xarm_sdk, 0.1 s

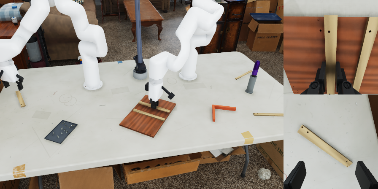R 143 -782 95, 0 0 -100, -46 -89 0, 89. L 400 10 48, 0 -1 -100, 79 -61 0, 17. Camera 1471 -266 861, -81 15 -56, 18 98 0
right.set_servo_cartesian([143.0, -781.5, 94.8, -180.0, 0.0, -27.4])
right.set_gripper_position(850)
left.set_servo_cartesian([400.0, 10.2, 48.0, 179.9, 0.5, 52.2])
left.set_gripper_position(162)

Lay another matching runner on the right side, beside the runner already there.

left.set_servo_cartesian([396.4, 13.1, 46.2, 179.9, 0.6, 52.1])
left.set_gripper_position(0)
